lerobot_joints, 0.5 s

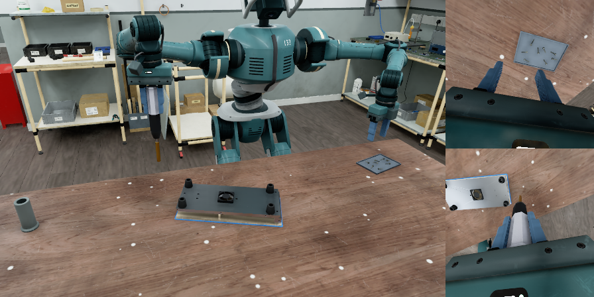R joints 131 73 -113 84 -80 107 25, 424 -484 330, 0 0 -100, -24 -97 0, 29. L joints 92 67 -98 112 -92 84 -120, 416 307 144, 0 0 -100, -26 97 0, 60. Torso joints 368. Base. Camera 1293 -551 656, -85 26 -47, 29 96 1
{"right_j1.pos": 130.6, "right_j2.pos": 72.6, "right_j3.pos": -113.3, "right_j4.pos": 84.4, "right_j5.pos": -79.8, "right_j6.pos": 106.7, "right_j7.pos": 24.9, "right_grip.pos": 27, "left_j1.pos": 91.9, "left_j2.pos": 66.6, "left_j3.pos": -98.2, "left_j4.pos": 111.9, "left_j5.pos": -91.8, "left_j6.pos": 83.6, "left_j7.pos": -119.6, "left_grip.pos": 55, "t1.pos": 368.1, "forward.pos": 0.0, "left.pos": 0.0, "turn_left.pos": 0.0}

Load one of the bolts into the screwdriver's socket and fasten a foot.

{"right_j1.pos": 130.2, "right_j2.pos": 66.0, "right_j3.pos": -112.1, "right_j4.pos": 98.1, "right_j5.pos": -72.4, "right_j6.pos": 102.5, "right_j7.pos": 46.3, "right_grip.pos": 0, "left_j1.pos": 86.6, "left_j2.pos": 75.3, "left_j3.pos": -100.4, "left_j4.pos": 110.4, "left_j5.pos": -95.7, "left_j6.pos": 77.4, "left_j7.pos": -129.6, "left_grip.pos": 100, "t1.pos": 365.9, "forward.pos": 0.0, "left.pos": 0.1, "turn_left.pos": 0.0}
